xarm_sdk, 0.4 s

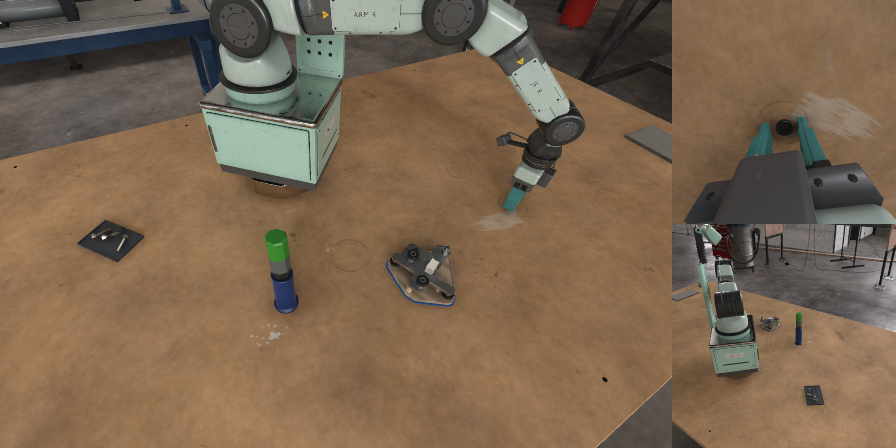R -64 596 16, 0 0 -100, 91 -41 0, 38. Camera 656 319 605, -65 -16 -75, -27 96 3
arm.set_servo_cartesian([-64.0, 595.6, 16.1, -179.9, 0.0, 65.6])
arm.set_gripper_position(342)

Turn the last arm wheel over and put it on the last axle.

arm.set_servo_cartesian([-64.4, 596.7, 12.0, -179.9, 0.0, 65.6])
arm.set_gripper_position(0)
